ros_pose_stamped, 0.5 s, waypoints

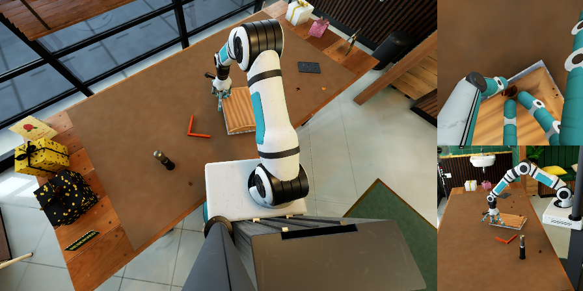R 659 97 38, -1 0 -100, 9 -100 0, 22, tips 0 -19 147, 110 -36 132, 11 15 146, -11 15 146, -111 -36 131. Base. Camera 1 182 836, 38 -4 -93, -10 -100 0
pose: {position: {x: 0.6588, y: 0.0966, z: 0.0384}, orientation: {x: -0.999, y: -0.045, z: 0.003, w: 0.002}}
gripper: {position: 0.0217}
thumb: {thumb_x: 0.0000, thumb_y: -0.0191, thumb_z: 0.1468}
index: {index_x: 0.1103, index_y: -0.0359, index_z: 0.1316}
middle: {middle_x: 0.0110, middle_y: 0.0152, middle_z: 0.1465}
ring: {ring_x: -0.0111, ring_y: 0.0151, ring_z: 0.1461}
little: {little_x: -0.1108, little_y: -0.0362, little_z: 0.1311}
base: {forward: 0.0000, left: 0.0000, turn_left: 0.000}

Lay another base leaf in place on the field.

pose: {position: {x: 0.6463, y: 0.0890, z: 0.0605}, orientation: {x: -0.999, y: -0.045, z: 0.003, w: 0.002}}
gripper: {position: 0.0259}
thumb: {thumb_x: 0.0000, thumb_y: -0.0211, thumb_z: 0.1468}
index: {index_x: 0.1143, index_y: -0.0369, index_z: 0.1276}
middle: {middle_x: 0.0120, middle_y: 0.0171, middle_z: 0.1465}
ring: {ring_x: -0.0121, ring_y: 0.0171, ring_z: 0.1471}
little: {little_x: -0.1134, little_y: -0.0371, little_z: 0.1284}
